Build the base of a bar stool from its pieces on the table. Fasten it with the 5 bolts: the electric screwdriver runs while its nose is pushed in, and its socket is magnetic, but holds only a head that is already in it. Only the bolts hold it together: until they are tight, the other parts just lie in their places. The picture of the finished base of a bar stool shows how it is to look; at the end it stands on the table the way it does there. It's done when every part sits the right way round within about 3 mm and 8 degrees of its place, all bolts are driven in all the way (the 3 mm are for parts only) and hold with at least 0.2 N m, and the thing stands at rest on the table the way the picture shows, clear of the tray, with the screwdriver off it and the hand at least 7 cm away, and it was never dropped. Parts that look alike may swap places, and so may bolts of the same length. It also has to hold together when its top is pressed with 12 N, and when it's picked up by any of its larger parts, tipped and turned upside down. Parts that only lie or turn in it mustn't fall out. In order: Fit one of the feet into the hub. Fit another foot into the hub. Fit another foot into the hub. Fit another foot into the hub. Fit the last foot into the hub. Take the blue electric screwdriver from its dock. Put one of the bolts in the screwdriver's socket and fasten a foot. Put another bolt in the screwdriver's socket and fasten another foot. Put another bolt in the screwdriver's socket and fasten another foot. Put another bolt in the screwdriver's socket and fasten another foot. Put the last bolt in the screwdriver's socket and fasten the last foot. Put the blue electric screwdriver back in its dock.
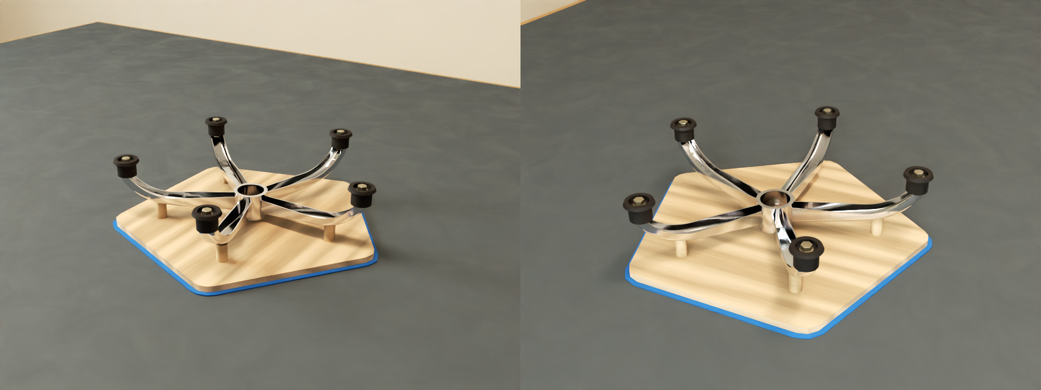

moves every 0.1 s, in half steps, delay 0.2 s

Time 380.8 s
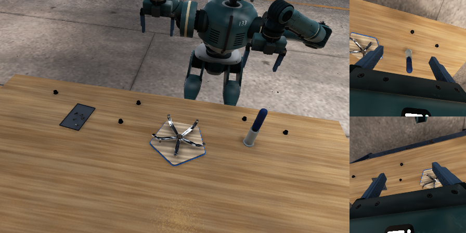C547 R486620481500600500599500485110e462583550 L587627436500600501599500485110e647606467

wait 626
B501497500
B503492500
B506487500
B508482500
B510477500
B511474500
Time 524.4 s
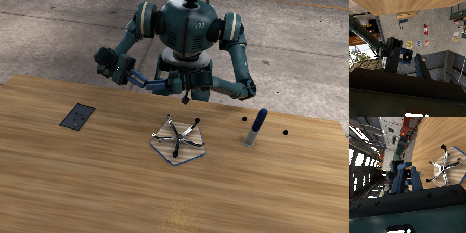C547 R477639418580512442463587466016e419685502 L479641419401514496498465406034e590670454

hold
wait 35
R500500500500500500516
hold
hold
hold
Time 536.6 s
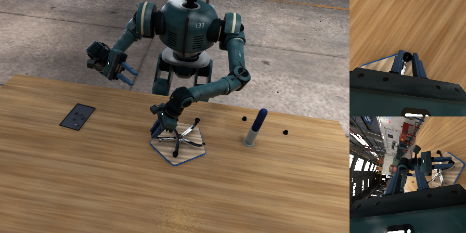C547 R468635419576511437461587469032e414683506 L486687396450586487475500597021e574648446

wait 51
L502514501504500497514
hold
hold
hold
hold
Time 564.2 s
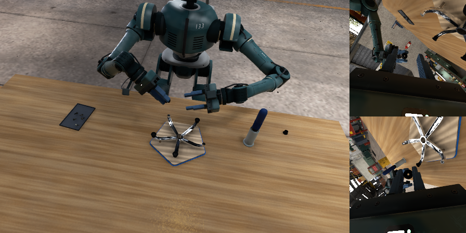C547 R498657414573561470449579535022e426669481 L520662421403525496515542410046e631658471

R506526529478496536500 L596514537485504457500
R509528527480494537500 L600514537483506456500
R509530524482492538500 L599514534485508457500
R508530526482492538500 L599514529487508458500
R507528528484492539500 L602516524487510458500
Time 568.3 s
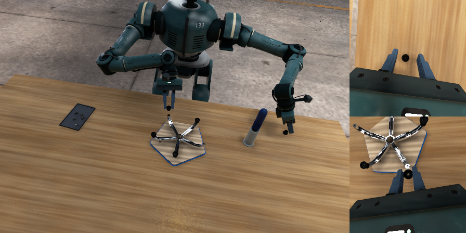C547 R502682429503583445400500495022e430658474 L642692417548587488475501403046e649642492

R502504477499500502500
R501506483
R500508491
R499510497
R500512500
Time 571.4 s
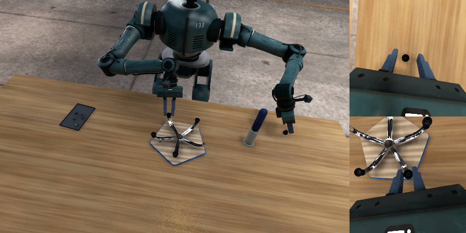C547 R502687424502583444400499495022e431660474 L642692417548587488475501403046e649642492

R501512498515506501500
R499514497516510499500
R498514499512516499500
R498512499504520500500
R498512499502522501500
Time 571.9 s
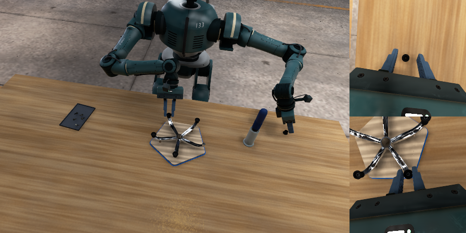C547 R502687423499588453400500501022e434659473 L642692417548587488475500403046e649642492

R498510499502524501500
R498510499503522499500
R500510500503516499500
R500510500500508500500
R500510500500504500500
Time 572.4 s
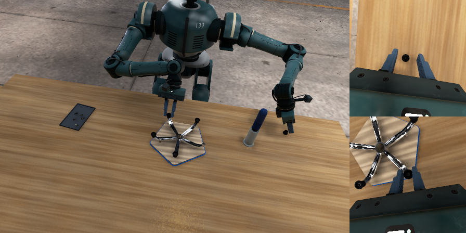C547 R502687423490589455402499520022e438659471 L642692417548587488475500403046e649642492

hold
hold
hold
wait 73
R500512500503500499515
R500512500503500499514
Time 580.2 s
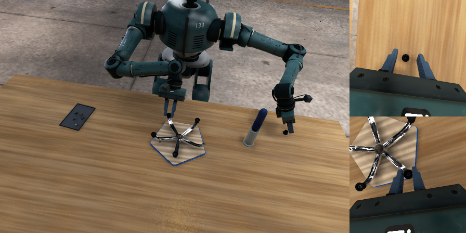C547 R502687423489588454403500523022e439659471 L642692417548587488475500403046e649642492

hold
hold
R500496500 L500502500500502500494
R501494498e498484495 L499506497500510500500
R501490498 L496512498500520500487
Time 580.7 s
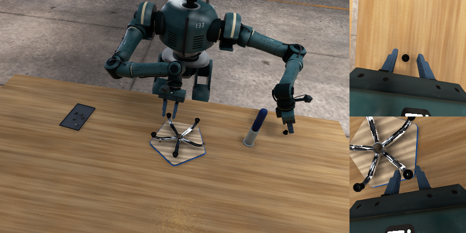C547 R502689423489589455403500523036e439660471 L642692417548587488475500403046e649642492

R500486500e496476494 L496520500500530500500
R502480501e497468492 L496524498500532500500
R502474501e497462492 L498526499500524500500
R502474501e497460492 L498524499500512500500
R500478500 L498516499
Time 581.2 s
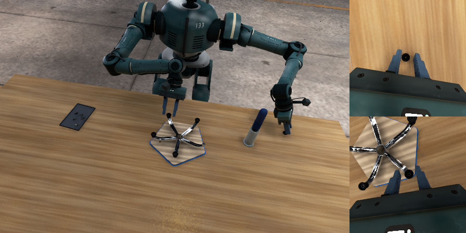C547 R502685423489589455403500523036e438654469 L641697417544587478454501411029e651641496

R500486500e497478496 L498510499500502500470
L500504500
hold
hold
hold
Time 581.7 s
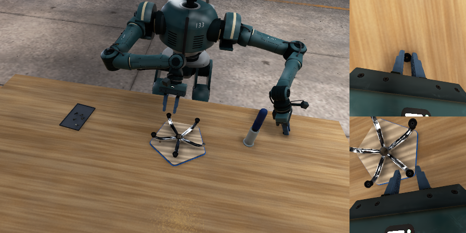C547 R502680423489589455403500523036e437647468 L641700417543587476450501413016e651641497

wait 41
R500496500499500497500 L500494500498500504500
R499488502498504495505 L500484500496504505500
R500476504498508486500 L491464500488510512500
R503464504497512479500 L478446500480516519500
R507456503496516471500 L459436503473524525500
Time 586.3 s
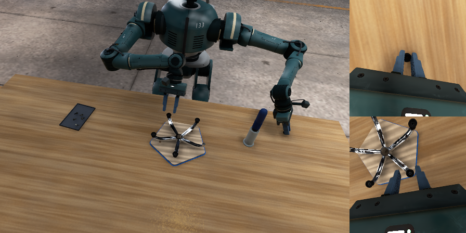C547 R502679423490589455403502524039e437647468 L641698417542587474449498414016e652640498

R513450504496518467500 L439438507467528531500
R515448510497520465500 L421440509465530536500e510468578
R516448512499520464500 L408444512462532537500
R515446511500520462500 L404450512462532537500
R515444511502520463500 L404456512463532536500e498486555
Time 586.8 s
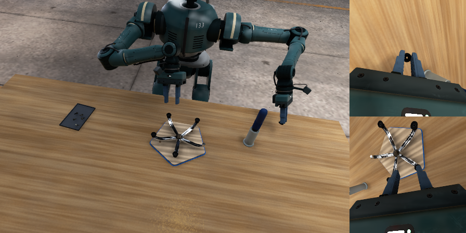C547 R505667425508587452412529538041e433648470 L627682418510583445437462432016e656631516

R517446510504518464500e497496501 L406460511461532535500
R521444512504518464500 L407462509460532537500
R521444512504518464500 L407460509460532537500
R523448511506518463500 L409460510462532537500
R526450510508516464500 L407458509463530536500e504528482
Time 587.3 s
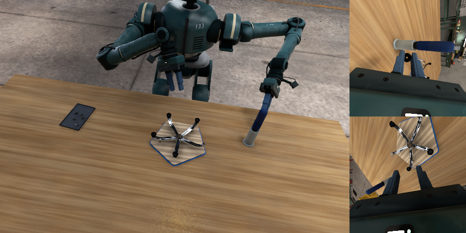C547 R509651428529582450436555554041e432648470 L601670421466554423443423472016e655626529

R530454512511516463500 L401458508461530535500
R538466509511514463500 L398456509459530536500
R543480503512514466500 L402456511460530537500
R543494498510512469500 L404454510460530537500
R537502496509508476500 L407454509461528535500e483530397
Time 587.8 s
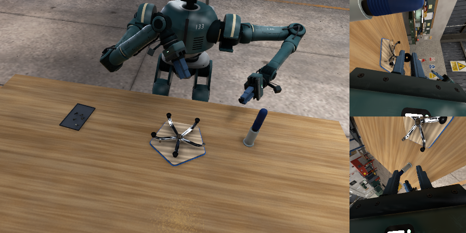C547 R517639431548572450468567567041e437650469 L575658424433507426471406517016e656632521

R529504496506506483500 L406454511461528535500e471530384
R516504499 L407456513461528535500
R507504499501500498500 L414458512462526533500
L428464512468522529500e445534405
R500500500 L447476508477516520500
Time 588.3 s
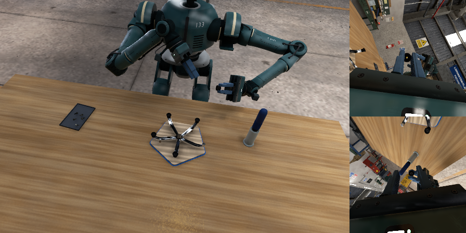C547 R526638431558565451486567573041e441654468 L549645427422458454512417554016e650642492

L464486505485510513500
L481494502492506507500
hold
hold
hold
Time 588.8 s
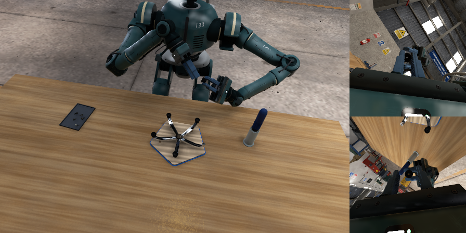C547 R526638431558565451486567573041e441654468 L536640429426437475534433566016e639648476

hold
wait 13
R503500499500500500494
R508502497
R515504496
R520508494
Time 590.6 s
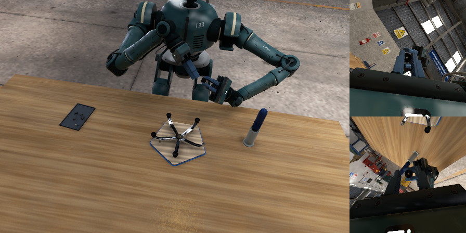C547 R527639430558565452486567573035e442654468 L536640429426437475534433566016e639648476

R522510495
R521508497
R517506497
R512504499
R507502499
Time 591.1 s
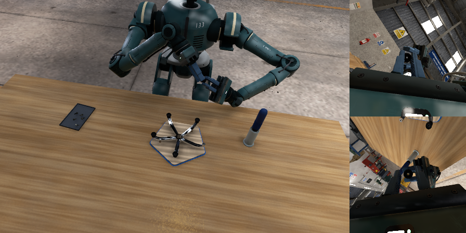C547 R532641429558566452486566573035e445655467 L536640429426437475534433566016e639648476

hold
hold
R500500500500500500466
hold
hold
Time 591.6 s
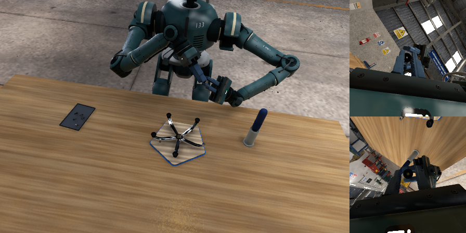C547 R534641429558565452486567573034e447655467 L536640429426437475534433566016e639648476

hold
hold
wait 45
L500500500500500500516
hold
hold
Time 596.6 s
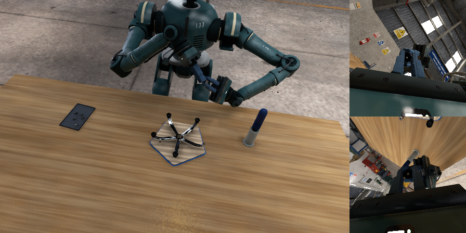C547 R534641429558565451486567573022e447655467 L536640429426437475534433566017e639648476

hold
hold
R496498500 L503502499
R490498502 L503504499
R483498499496496505500 L507506499
R477502491491490509500 L513506500
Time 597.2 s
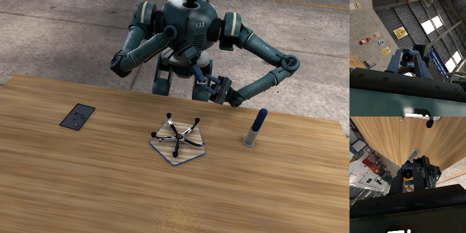C547 R533641429558565451486567573022e446655467 L536640428426437475534433566032e639648476

R479512479483480521500 L520508501
R483524465476468533500 L522510500
R493538450469458543500 L527512508500498500500
R505550438464452547500 L528510520500496500500
R515554432463448549500 L524506534
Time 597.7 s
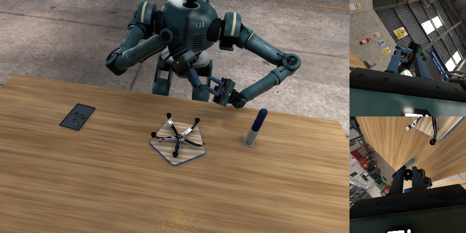C547 R528645423554569452459571557022e442653468 L541642429426437475534433566032e640648478

R517558426462446551500 L518504546500498500500
R517560426465446550500 L513502551500496500500
R518560429467444551500 L510500549500496500500
R518564433469442552500 L507500537
R517570442472444549500 L506500525
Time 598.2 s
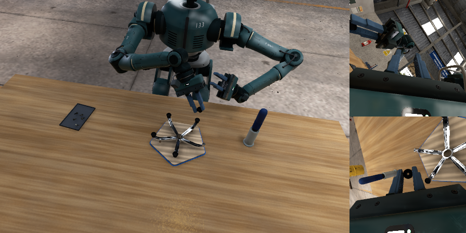C547 R532661404543577453413549502022e447647465 L546643440427438472532433567032e646647486

R513570455477448544500 L502500514500500500500
R508564473480454537500
R503550488486466529500
R499534497492480516500
R500516500497490507500 L500498500
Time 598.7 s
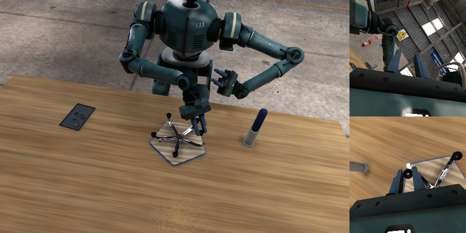C547 R535679391532582454413506451022e458645463 L547643445427438471531432567032e648646490

R500506500
hold
hold
hold
hold
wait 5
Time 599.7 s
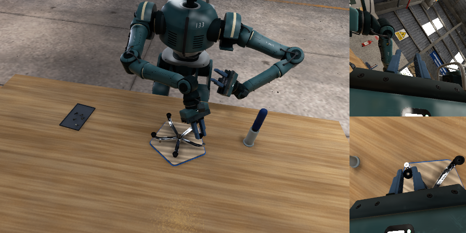C547 R535682391531583454416501445022e459646463 L547643444427438471531433567032e648646490

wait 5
R500500500500500500508
R502500496
R506502492
R511504485
R515508483498500499500
R517510484
R513510486498500499500
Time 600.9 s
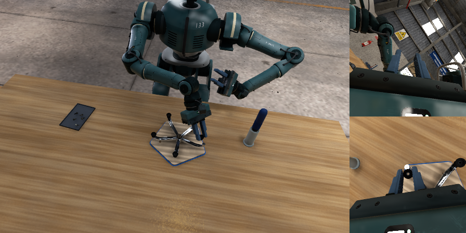C547 R536682389531583454416501445022e462646463 L547643444427438471531433567032e648646490

R507508490
R503508495
R501510498
R500512500
R500512500
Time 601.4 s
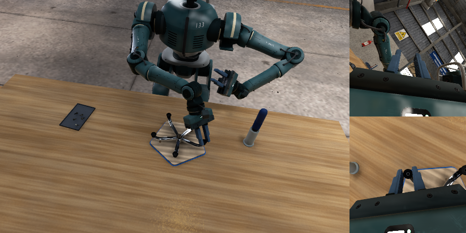C547 R539685386531582453416501445022e467646463 L547643444427438471531433567032e648646490

R501512498
R501508498
R500506500
hold
hold
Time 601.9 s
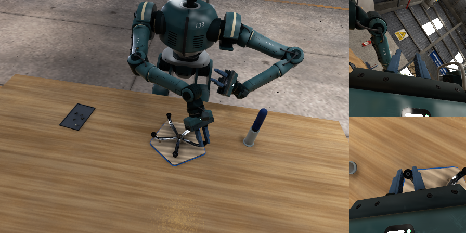C547 R539687386531582453416501445022e467648463 L547643445427438471531433567032e648646490

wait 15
R498506499500500500490
R498508499498500499500
R497512501496502498500
R497512501495508497500
R497514501495514497500
R497516501498524499500
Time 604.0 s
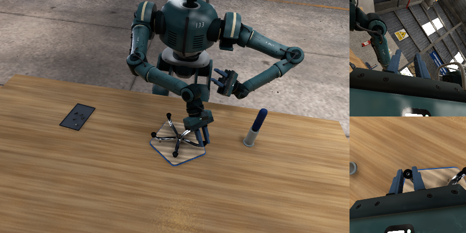C547 R539687386532581451416500445022e466648463 L547643445427438471531433567032e648646490

R496516498502530501500
R496516498504534502500
R496514500503534499500
R496514500503534499500
R496514500504534502500
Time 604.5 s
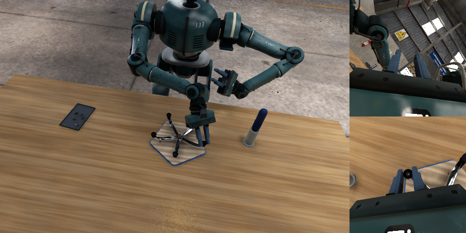C547 R539687386521578442406500465022e467648463 L547643445427438471531433567032e648646490

R497512501504530502500
R497512501503524499500
R497512501503514499500
hold
hold
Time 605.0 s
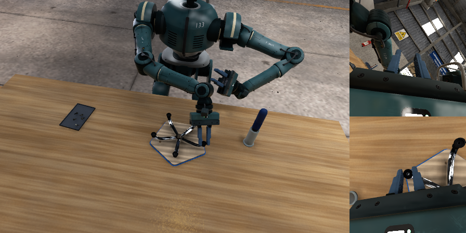C547 R539688386506579438401500490022e474647463 L547643445427438471531433567032e648646490

hold
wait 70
R497512501502500501515
R497512501502500501514
hold
hold
